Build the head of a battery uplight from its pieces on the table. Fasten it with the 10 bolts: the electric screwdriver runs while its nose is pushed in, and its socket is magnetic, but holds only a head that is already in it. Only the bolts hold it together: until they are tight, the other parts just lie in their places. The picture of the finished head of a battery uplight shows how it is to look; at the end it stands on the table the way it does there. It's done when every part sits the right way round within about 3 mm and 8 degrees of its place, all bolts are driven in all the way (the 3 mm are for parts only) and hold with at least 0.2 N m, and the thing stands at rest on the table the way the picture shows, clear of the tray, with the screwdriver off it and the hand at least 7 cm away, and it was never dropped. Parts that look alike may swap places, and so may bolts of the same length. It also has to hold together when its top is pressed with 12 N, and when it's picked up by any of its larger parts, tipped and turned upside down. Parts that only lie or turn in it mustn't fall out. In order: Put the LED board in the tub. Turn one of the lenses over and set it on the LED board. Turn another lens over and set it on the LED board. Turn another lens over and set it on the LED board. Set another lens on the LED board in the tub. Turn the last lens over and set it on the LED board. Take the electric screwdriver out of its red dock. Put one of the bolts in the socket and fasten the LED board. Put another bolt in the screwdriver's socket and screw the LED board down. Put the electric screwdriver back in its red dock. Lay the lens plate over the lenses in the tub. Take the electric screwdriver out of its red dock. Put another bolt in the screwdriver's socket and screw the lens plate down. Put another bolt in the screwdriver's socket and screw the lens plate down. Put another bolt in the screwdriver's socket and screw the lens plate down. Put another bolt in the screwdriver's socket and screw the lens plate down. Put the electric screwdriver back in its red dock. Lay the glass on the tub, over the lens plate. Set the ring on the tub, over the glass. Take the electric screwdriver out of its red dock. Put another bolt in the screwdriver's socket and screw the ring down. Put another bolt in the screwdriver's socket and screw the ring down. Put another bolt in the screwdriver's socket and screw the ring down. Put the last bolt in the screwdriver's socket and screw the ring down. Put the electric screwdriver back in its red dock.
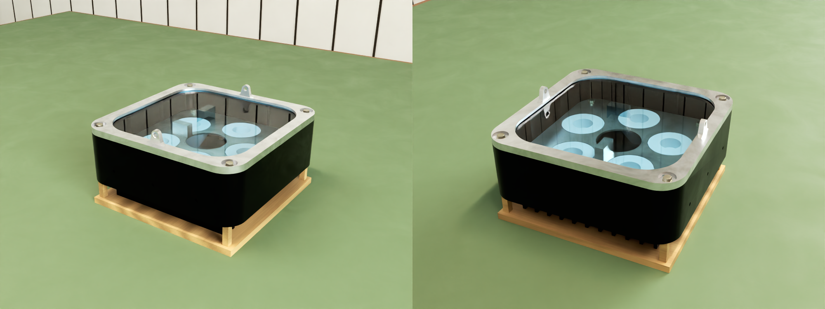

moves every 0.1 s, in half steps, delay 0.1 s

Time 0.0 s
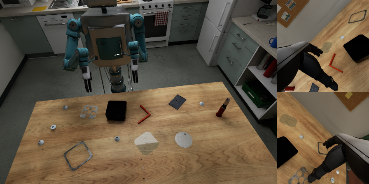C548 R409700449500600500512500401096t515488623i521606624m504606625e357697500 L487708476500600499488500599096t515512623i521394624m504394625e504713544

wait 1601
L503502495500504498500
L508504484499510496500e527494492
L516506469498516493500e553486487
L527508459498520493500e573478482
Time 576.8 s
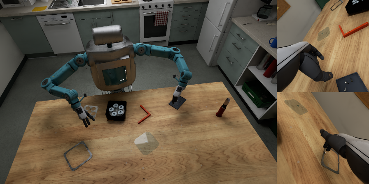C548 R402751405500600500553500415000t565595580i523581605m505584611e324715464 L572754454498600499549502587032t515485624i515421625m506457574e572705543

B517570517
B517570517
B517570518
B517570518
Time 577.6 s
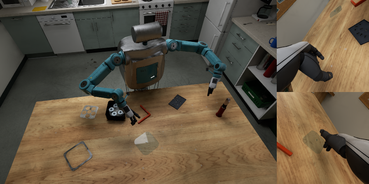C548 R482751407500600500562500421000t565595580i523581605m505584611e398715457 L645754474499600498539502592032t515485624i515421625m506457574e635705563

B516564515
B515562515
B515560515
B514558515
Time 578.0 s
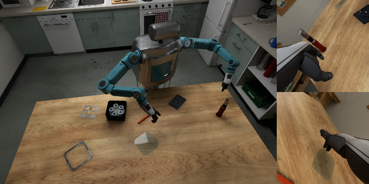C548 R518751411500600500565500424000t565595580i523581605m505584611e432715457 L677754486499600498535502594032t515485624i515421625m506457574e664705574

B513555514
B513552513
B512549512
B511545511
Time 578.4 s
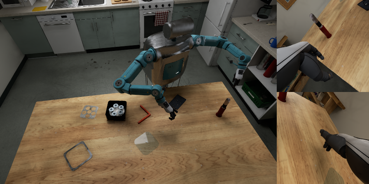C548 R548751416500600500568500427000t565595580i523581605m505584611e462715458 L705754498499600498531502595032t515485624i515421625m506457574e688705585

B511542510
B510538509
B508534508
B507530508
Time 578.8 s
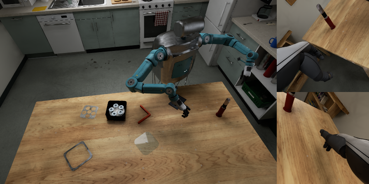C548 R571751421500600500571500429000t565595580i523581605m505584611e484715460 L725754507499600498528502596032t515485624i515421625m506457574e706705594

B507526507
B506521505
B504517504
B503512503
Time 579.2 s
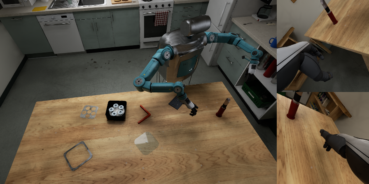C548 R585751424500600500572500431000t565595580i523581605m505584611e498715461 L737754513499600498526502597032t515485624i515421625m506457574e717705601

B502508502
hold
hold
hold
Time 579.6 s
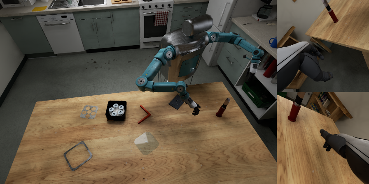C548 R588751424500600500572500431000t565595580i523581605m505584611e502715462 L740754514499600498525502597032t515485624i515421625m506457574e721705603

hold
hold
hold
hold
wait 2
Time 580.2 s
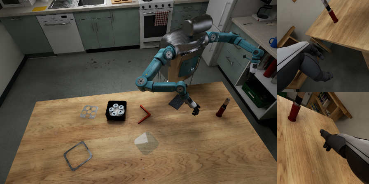C548 R588751424500600500572500431000t565595580i523581605m505584611e502715462 L739754514499600498525502597032t515485624i515421625m506457574e720705603

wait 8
R504500501502500499500 L498498500500498500500
R518498501508500494500 L489496493500494500500
R537494501514500485500 L477494486500488500500
R560492501525500475500 L460494477502476500500
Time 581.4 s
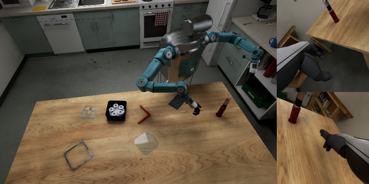C548 R591750425503600504572501431000t565595580i523581605m505584611e503716461 L738754513499600498522502597032t515485624i515421625m506457574e720705603

R578490501533500467500 L444492469502468499500
R590492504538500464500 L434490460500462498500
R594492505539500462500 L428490457500458500500
R596492504539500462500 L430490457500458500500
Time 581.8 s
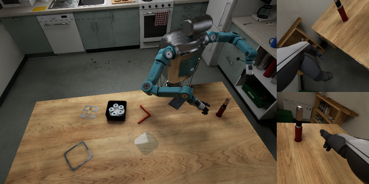C548 R609748426527592529573501431000t565595580i523581605m505584611e514724458 L725752506500600500498500600032t515485624i515421625m506457574e721705603

R596492504539500462500 L439492464500464500500
R596494504539500462500 L455494474500474500500
R596494504539500462500 L473494483500484500500
R596496506539500462500 L489496493500492500500
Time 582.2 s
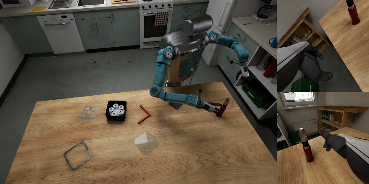C548 R631746428550568553573500432000t565595580i523581605m505584611e530733457 L713750499500600500474500597032t515485624i515421625m506457574e720713595

R595498508539500462500
R596496510540502463500
R594494512538502464500
R582496517533500469500
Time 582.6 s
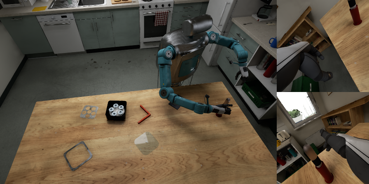C548 R653743430564533569573500432000t565595580i523581605m505584611e550740461 L713750499501600500472500596032t515485624i515421625m506457574e720715593

R567500528524500477500
R543502540514502487500
R522506549506502493500
R508506550
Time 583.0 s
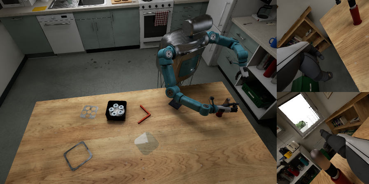C548 R666742437568512573573499432000t565595580i523581605m505584611e563743466 L713750499500600500472500596032t515485624i515421625m506457574e720715593

R499504545i500496497m500496498
R488502532i500497499m500497499
R482502522i500491495m500490495
R484502514i500495497m500495496
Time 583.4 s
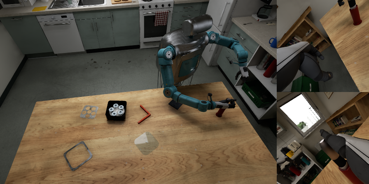C548 R665743445568512572573499432000t565595580i523577603m505581610e559748471 L713750499500600500472500596032t515485624i515421625m506457574e720715593

R490500508i500495497m500495497
Rt499500500i500495497m500495497
Ri500495497m500494496
Ri500494496m500493496
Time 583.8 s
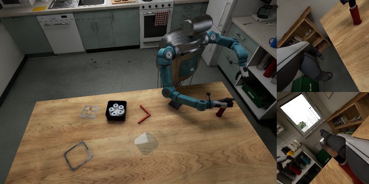C548 R663743447568512572573499432000t564596580i523570599m505572604e557750473 L713750499500600500472500596032t515485624i515421625m506457574e720715593

Rt501500500i499494496m500494495
R498500501i499493495m500493494
Ri500494495m500494494
Ri500494495m500495495
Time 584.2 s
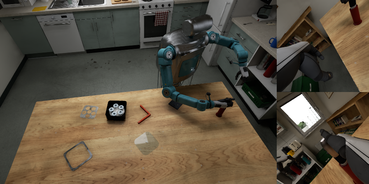C548 R663743447568511573573499432000t565596579i522565597m505565600e557749473 L713750499500600500472500596032t515485624i515421625m506457574e720715593

Rm500495496
Ri500496496m500495496
Ri500496496m500496496
Ri500496496m501496495
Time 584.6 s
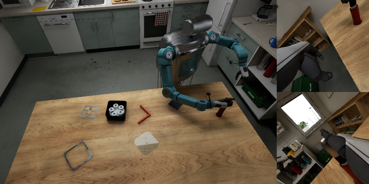C548 R663743448567511573574499432000t565596578i522562595m504562598e557750473 L713750499500600500472500596032t515485624i515421625m506457574e720715593

R497502497500502502500i500496496m501496495
Ri500496496m500496495
Ri500496496m500496495
Ri499496496m500496495
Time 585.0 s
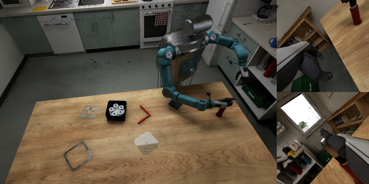C548 R663743448567511573574500432000t566596578i523560595m505560597e557750473 L713750499500600500472500596032t515485624i515421625m506457574e720715593

Ri499496496m500496495
Ri500496496m499496495
Ri500496496m499496495
Rm500496495
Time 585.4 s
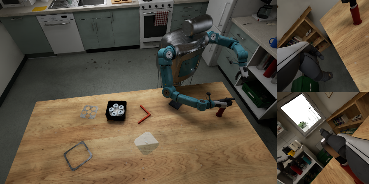C548 R663743448567511573574500432000t567596578i522558594m504558596e557750473 L713750499500600500472500596032t515485624i515421625m506457574e720715593

Ri500496496
Ri500496495m501496495
hold
Ri500496495m501496495
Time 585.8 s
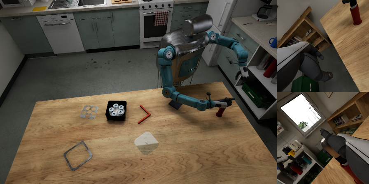C548 R663743448567510573574500432000t566596578i521555593m505555595e557750473 L713750499500600500472500596032t515485624i515421625m506457574e720715593

Ri501496495
Rm500496495
hold
Ri500496495m500496495
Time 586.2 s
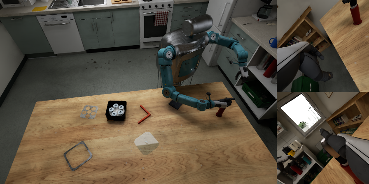C548 R663743448567511573574500432000t567596578i522552592m505553594e557750473 L713750499500600500472500596032t515485624i515421625m506457574e720715593

hold
Rm500496495
Ri500497495m500497494
Ri500497495m500497494
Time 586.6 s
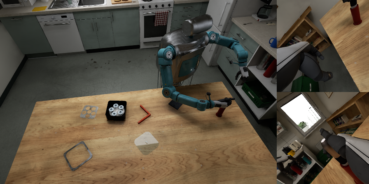C548 R663743448567511573574500432000t567596578i522550591m505550593e557750473 L713750499500600500472500596032t515485624i515421625m506457574e720715593

Ri500497495m500497494
Ri500497495m500497494
R495502495500502500500i500497495m500497494
R495500495502502499500m500497494
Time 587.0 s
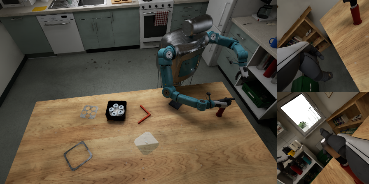C548 R663743448567510573574500432000t567595578i522549590m505549592e557750473 L713750499500600500472500596032t515485624i515421625m506457574e720715593

R497498495509500498500i500497494m500497494
R501496496514500495500
R503496495517502492500i500497495m500497495
R505496495519502490500i500497495m500497494
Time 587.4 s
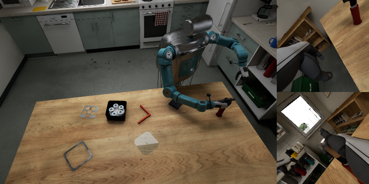C548 R664742447567502574574503433000t568595578i522547588m505547589e559750474 L713750499500600500472500596032t515485624i515421625m506457574e720715593

R505494497521502491500i500497495
R506494500521502491500i500497495m500498494
R506496500521502491500i500497495m500498494
R506496500523502491500i500498495m500498495
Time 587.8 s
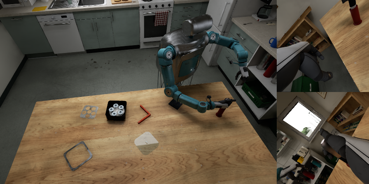C548 R666740447567486573574508433000t567595579i521544585m505544583e562751476 L713750499500600500472500596032t515485624i515421625m506457574e720715593

R508492500521502491500t497501501i500498495m500498495
R508490500518502492500i500498495m500499495
R506484501514502493500i500498495m500499495
R503474503509502496500i500498495m500499495
